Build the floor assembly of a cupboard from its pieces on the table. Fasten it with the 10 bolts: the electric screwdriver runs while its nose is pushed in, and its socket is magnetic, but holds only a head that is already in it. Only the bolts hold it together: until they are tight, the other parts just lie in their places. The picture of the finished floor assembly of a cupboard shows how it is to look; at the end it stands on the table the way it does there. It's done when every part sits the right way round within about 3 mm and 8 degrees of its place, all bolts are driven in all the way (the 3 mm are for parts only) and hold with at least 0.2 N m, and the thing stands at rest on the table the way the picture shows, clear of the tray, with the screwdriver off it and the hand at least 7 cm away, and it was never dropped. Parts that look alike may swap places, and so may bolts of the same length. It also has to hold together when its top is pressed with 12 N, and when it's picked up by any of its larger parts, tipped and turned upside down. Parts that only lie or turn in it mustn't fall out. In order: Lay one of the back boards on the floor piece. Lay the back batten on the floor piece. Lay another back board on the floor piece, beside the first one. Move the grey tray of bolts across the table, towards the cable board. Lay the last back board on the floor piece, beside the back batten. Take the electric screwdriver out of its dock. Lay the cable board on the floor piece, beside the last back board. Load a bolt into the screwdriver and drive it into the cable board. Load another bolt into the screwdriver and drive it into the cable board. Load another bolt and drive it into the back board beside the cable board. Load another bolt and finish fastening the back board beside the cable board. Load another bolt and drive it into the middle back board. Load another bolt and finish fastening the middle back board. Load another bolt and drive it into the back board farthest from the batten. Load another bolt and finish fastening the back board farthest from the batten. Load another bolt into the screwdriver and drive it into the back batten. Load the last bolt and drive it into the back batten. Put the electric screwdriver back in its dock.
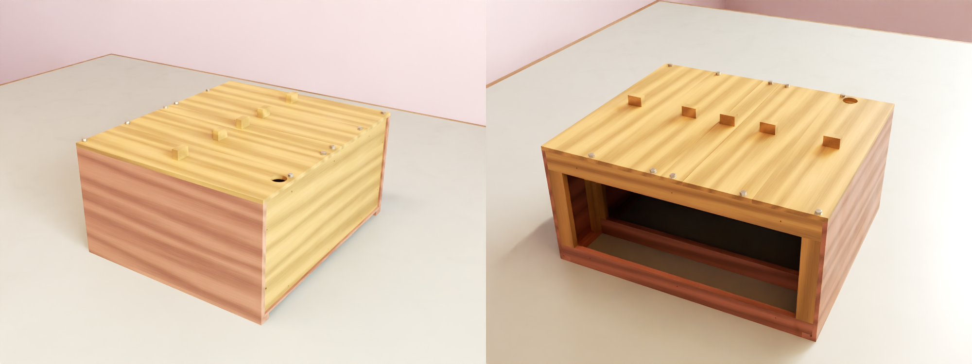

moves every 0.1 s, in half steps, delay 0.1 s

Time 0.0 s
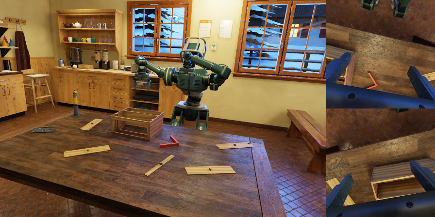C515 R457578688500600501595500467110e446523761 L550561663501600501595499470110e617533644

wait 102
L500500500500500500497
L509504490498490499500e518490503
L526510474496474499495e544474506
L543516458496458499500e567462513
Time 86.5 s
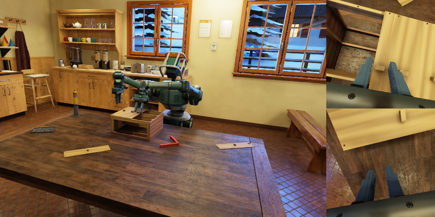C515 R418602656501600500465501406022e402560726 L458608620480583448406498533032e544562643

L517424492
L524420490
L523428492
L518448495
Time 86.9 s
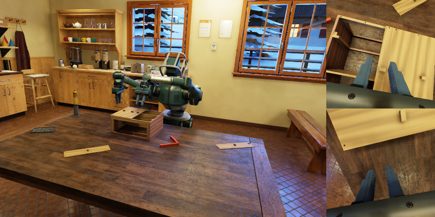C515 R418602656501600500465501406022e402560726 L462592618480583448406498533032e548555645

L511466497
L505484497
hold
L500500500
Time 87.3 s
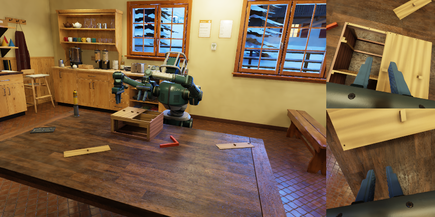C515 R418602656501600500465501406022e402560726 L464587617480583448406498533032e549553645

hold
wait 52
L500500500500500500503
L512504495502500501500
L532510489504500499504
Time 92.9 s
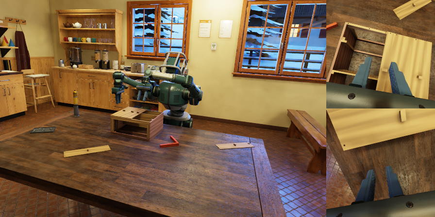C515 R418602656501600500465501406022e402560726 L465587617480583448406498533035e550553645

L554514480507500498500
L565516475507500498505
L577518472509500498500
L588522467509498496506
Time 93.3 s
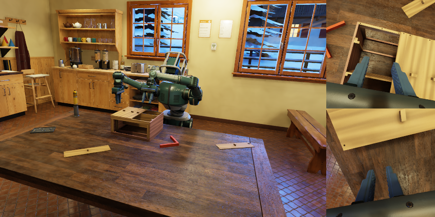C515 R418602656501600500465501406022e402560726 L478591612481586453406497533044e563555639

L595524465511498497500
L598526464511498497505e588514484
L600524464511498497500
L600524464510498495506
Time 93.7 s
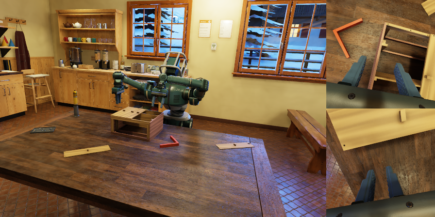C515 R418603656501600500465501406022e402561726 L499596604483590459405497531055e582558635

L598528462510500495500
L594528462511500497505
L593526464511498497500
L593522466511498497506
